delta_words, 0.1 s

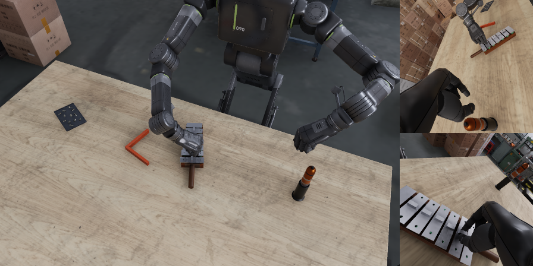R -21 1023 750, 0 100 5, 100 0 -4, 0, tips 15 36 124, 16 55 126, 6 44 66, -10 42 59, -21 41 53. L 350 836 632, 0 100 1, 99 0 11, 6, tips 15 -31 124, 15 -63 126, 7 -43 74, -10 -41 66, -22 -39 59. Base. Camera 1083, 1 77 64, 100 -1 0

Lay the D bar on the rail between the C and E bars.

R right 1 down 2 tipaway 1 tipleft 1t501506498i501495499m500500501r500500500l500499501 L right 0 tipaway 0 open 1t500500500i500500500m500500500r500500500l500500499
